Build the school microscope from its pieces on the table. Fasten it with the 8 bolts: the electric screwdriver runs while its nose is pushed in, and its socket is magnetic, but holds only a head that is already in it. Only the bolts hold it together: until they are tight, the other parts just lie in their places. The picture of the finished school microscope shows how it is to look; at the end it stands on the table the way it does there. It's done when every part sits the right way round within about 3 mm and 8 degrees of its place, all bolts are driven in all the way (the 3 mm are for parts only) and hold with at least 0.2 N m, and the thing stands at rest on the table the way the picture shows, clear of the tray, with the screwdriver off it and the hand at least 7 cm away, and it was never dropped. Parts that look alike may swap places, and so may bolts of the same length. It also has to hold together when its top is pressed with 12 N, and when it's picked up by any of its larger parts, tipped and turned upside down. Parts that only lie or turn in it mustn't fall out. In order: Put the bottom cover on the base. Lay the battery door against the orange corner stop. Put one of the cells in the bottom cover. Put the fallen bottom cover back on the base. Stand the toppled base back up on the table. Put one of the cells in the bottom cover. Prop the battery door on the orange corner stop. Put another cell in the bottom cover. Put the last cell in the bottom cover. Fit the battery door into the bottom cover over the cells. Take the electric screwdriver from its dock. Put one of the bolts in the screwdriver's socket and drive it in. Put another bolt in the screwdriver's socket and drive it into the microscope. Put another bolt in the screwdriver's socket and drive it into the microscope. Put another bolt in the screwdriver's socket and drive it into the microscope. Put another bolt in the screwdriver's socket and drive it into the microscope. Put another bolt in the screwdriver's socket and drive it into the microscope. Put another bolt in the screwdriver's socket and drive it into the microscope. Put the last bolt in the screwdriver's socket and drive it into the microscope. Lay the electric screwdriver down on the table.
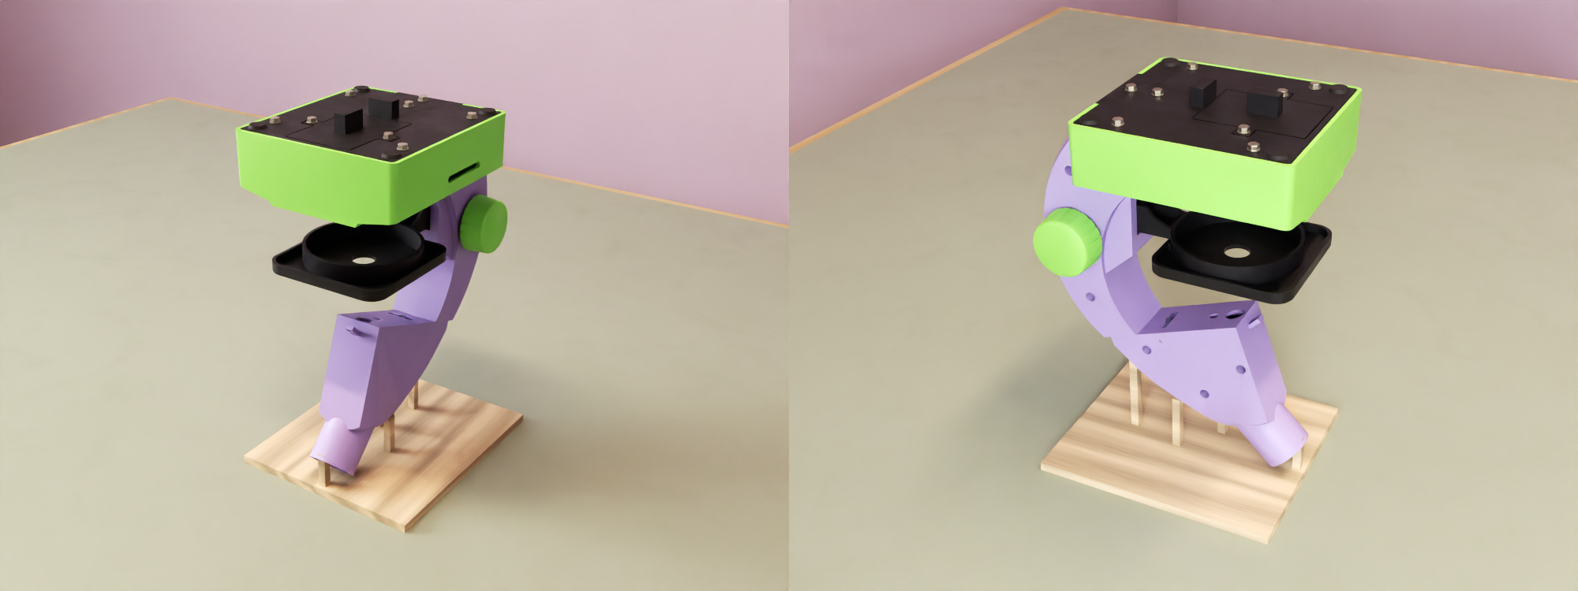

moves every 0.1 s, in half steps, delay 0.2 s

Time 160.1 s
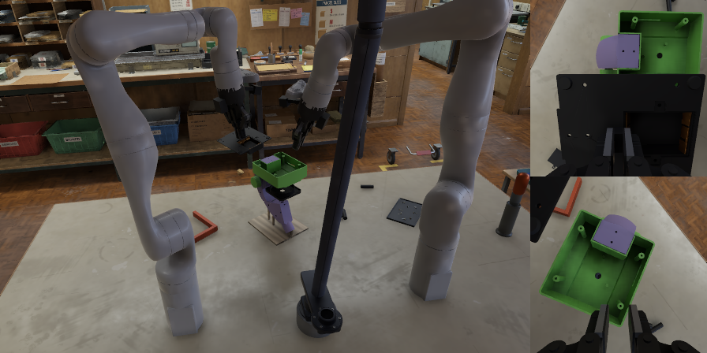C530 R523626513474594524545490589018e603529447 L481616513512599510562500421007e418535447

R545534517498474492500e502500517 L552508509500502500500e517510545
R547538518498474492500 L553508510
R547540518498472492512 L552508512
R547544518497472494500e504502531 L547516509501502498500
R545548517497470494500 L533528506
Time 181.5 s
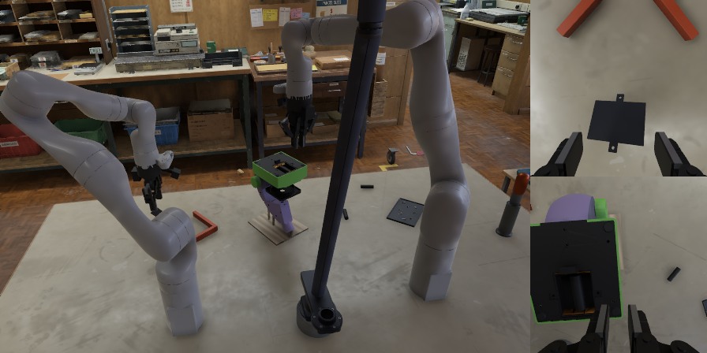C530 R526626521500600500586500551017e578534463 L406672516500600501498501400053e371561450

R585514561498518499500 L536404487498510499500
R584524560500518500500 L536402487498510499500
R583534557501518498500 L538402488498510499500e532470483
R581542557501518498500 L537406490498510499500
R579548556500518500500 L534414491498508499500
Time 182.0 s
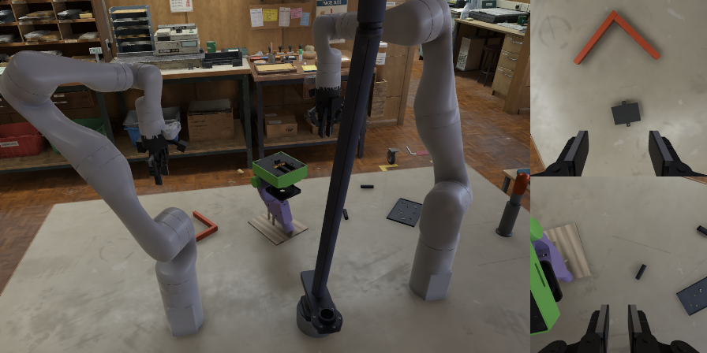C530 R549629538500600500593500536017e581535468 L416646513500600502489502401054e381551442

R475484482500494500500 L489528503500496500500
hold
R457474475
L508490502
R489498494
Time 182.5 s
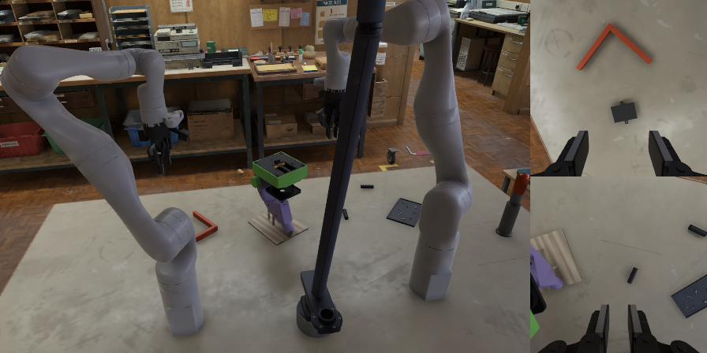C530 R553630540501600500594499533017e581535469 L417642512500600502488502401054e382550442

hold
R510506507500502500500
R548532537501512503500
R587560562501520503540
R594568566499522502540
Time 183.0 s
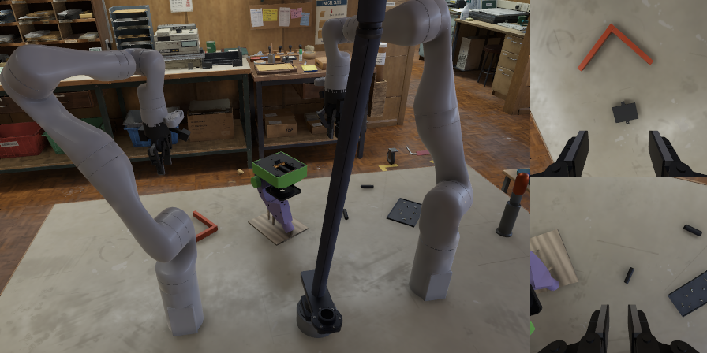C530 R554632542500600500595500532017e581535471 L418641512500600502488502401054e382550442

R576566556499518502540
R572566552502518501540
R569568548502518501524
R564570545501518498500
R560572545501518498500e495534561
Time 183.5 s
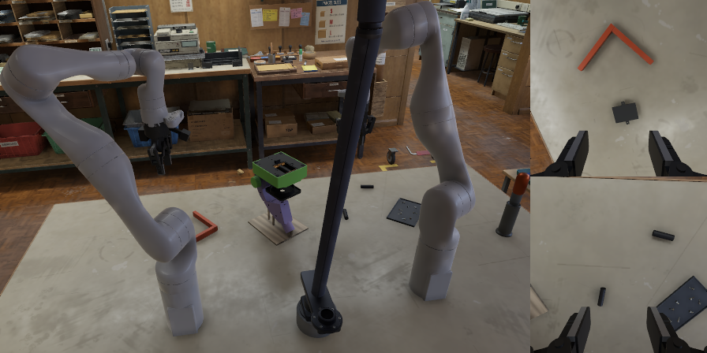C530 R576650557499600500599501514063e582541487 L418641512500600502488502401054e382550442

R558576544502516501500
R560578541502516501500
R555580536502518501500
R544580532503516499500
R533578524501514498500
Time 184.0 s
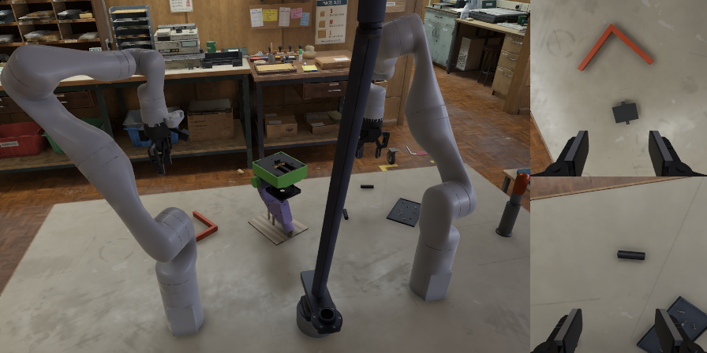C530 R593670569499600500600501498064e583551504 L418641512500600502488502401054e382550442

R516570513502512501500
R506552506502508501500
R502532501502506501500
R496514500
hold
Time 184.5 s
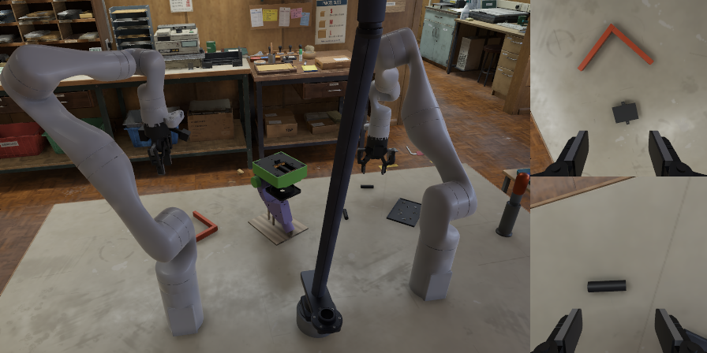C530 R599688574499600500599501487064e584559514 L418641512500600502488502401054e382550442

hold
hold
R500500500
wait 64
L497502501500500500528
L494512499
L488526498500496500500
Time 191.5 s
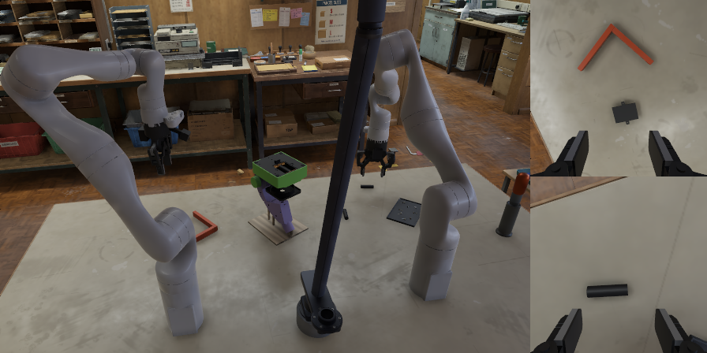C530 R598689573499600500599501486064e584559514 L418641512500600502488502401054e382550442

L476542499500494500500e478518504
L464558499498492499500
L454574496498488499500
L450582496500488500500
L446584494500488500500
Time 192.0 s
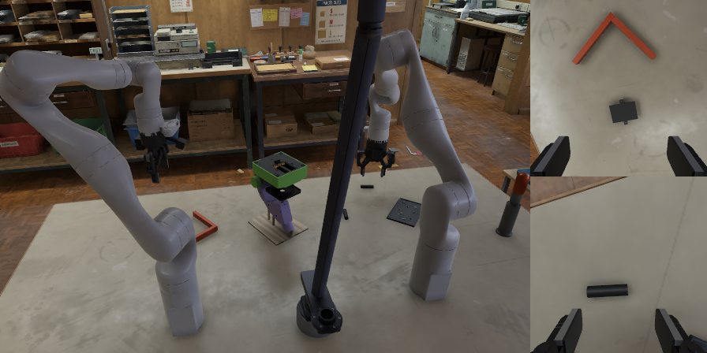C530 R598689573499600500599501486064e584559514 L411652512500600500493500400082e376555443

L447584492500486500500
L456580493500488500500e465538506
L468576497500490500500
L482570500502490501500
L493562501502492501500
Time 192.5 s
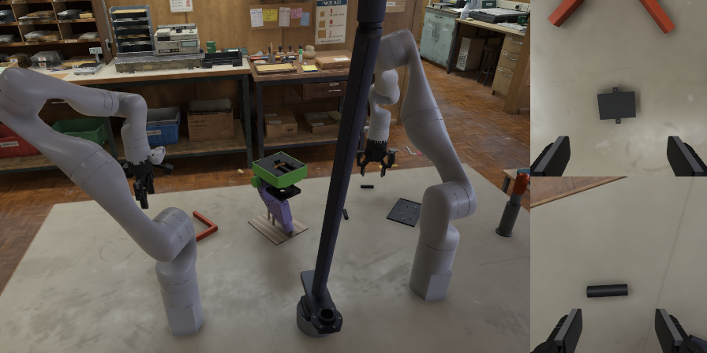C530 R598689573499600500599501486064e584559514 L398675510501600499505499400082e366565446

L497544501502494501500
L500526500
hold
hold
hold
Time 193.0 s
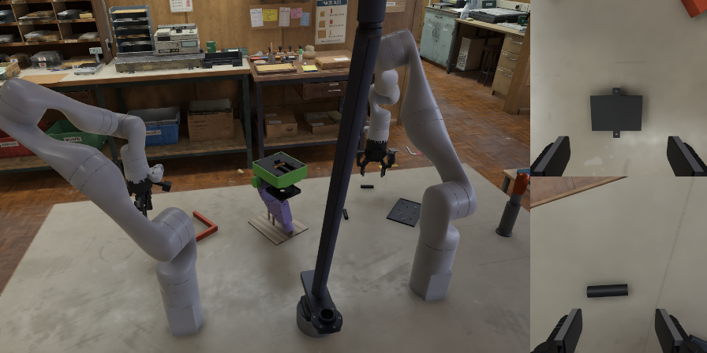C530 R598689573499600500599501486064e584559514 L397687510501600500511500401082e364569450

hold
hold
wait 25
R500502500 L500504500500498500496
R496508498501498498500 L501514503
R492516498499496497500 L500526504e492518519
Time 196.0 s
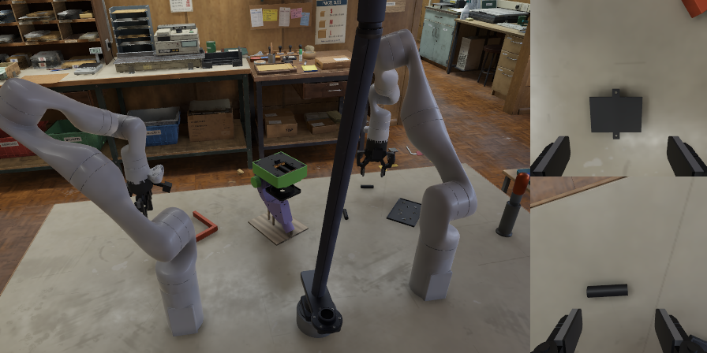C530 R598689573499600500599501486064e584560514 L397687510500600500511500401082e364569450

R484528496498492499500 L500538504499500502500
R481536497500490500496 L498546504
R485538494e482518513 L501542503
R490532497501496498500 L497536501
R498522499501498498506 L501526503
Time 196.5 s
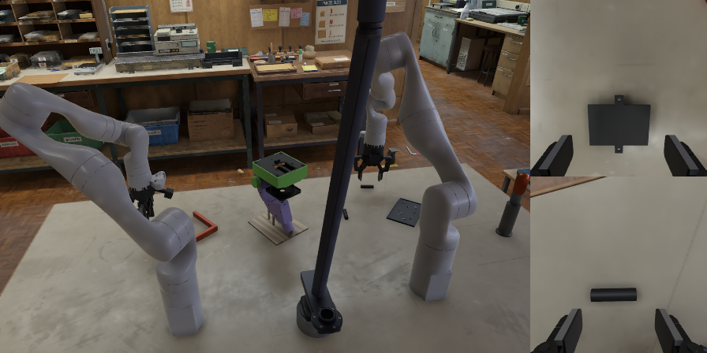C530 R595696573500600500600500492064e581563517 L396697511500600499511499401078e363574456

R501516498 L501520498
R502506501
hold
hold
L500500500500500500476
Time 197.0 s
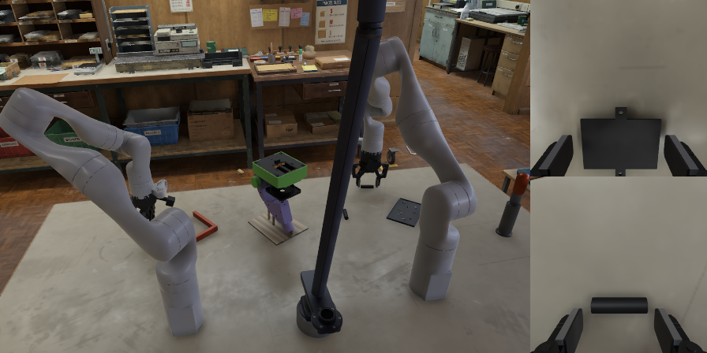C530 R595700572501600500600499493061e580565518 L397702511500600499511500401078e362576458

hold
hold
hold
hold
hold
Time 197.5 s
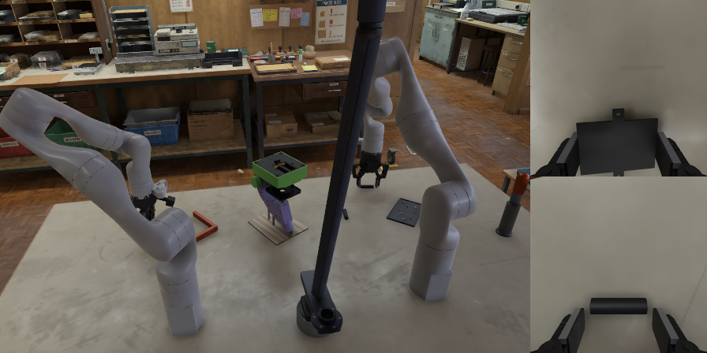C530 R595700572501600500600500493060e580565518 L397702511500600499511500401062e362576458

R500500500500500500479
L500500500500500500490
hold
hold
hold
hold
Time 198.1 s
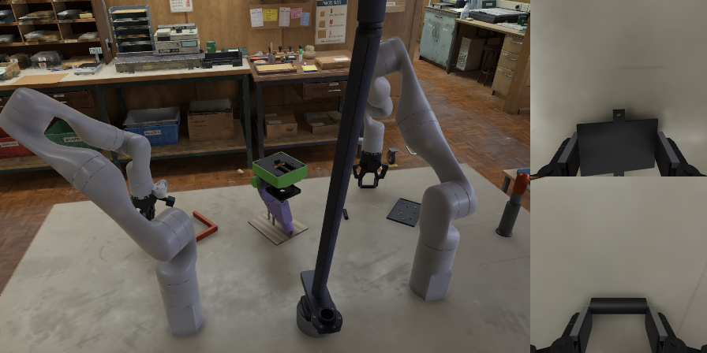C530 R595700572500600500600500493048e580565518 L397702511500600500511500401061e362576458

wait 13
R498500499 L500498500
R498490499 L500490500e497500494
R498476499 L500476500
R496450500 L502452501
R490428493498498499500 L505430503
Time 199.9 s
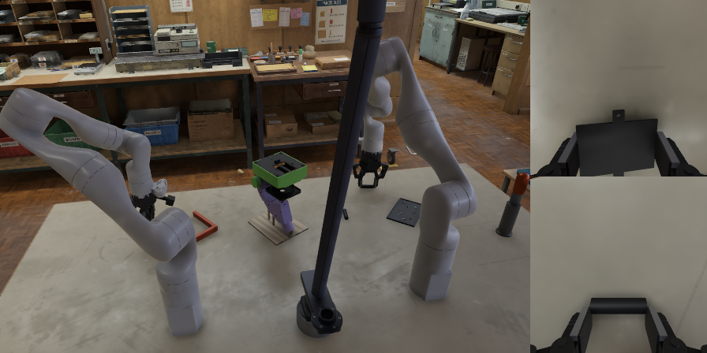C530 R595698572500600500600500493048e580564517 L397699511500600500511500401061e362576456

R475416480498478499500 L515414501500504500500
R457416466498456499500 L523404499498508499500e525456470
R444420457500444500500 L531400501498510499500
R442422456500444500500 L538402500498510499500
R439426452498446499500 L542404502498512499500
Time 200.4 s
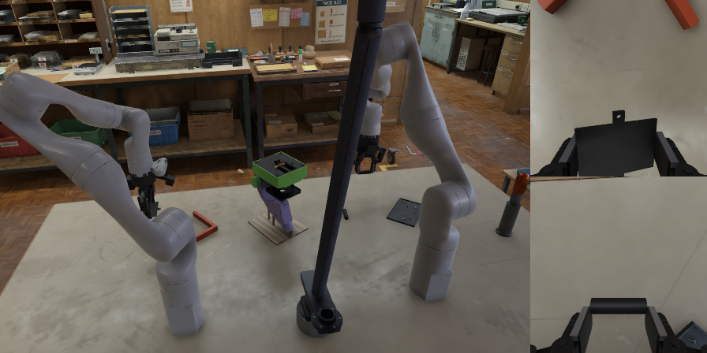C530 R586677566500600501598499520048e580550502 L401676511500600500506500400059e369563448

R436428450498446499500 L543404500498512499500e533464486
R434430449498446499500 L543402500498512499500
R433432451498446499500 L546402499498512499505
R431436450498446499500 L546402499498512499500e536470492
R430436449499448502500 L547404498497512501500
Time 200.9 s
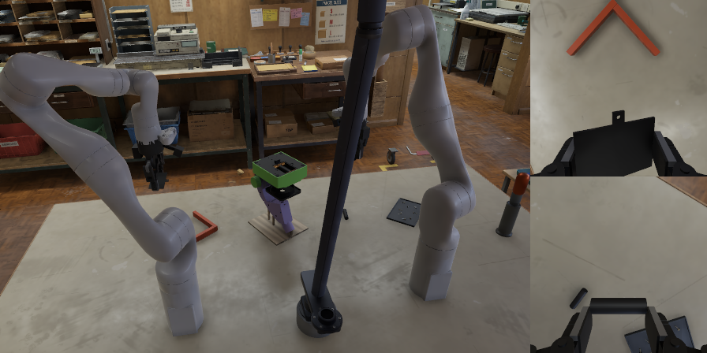C530 R569657552501600501575499566048e582540484 L413650511500600500495500400058e379552442

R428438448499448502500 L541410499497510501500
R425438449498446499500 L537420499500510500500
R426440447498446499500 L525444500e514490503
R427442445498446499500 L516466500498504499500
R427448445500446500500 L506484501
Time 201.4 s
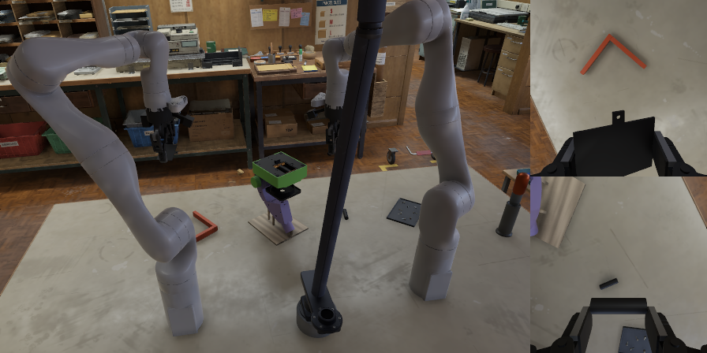C530 R549640538500600501534499594048e584535472 L423627511499600500487500401052e387546440

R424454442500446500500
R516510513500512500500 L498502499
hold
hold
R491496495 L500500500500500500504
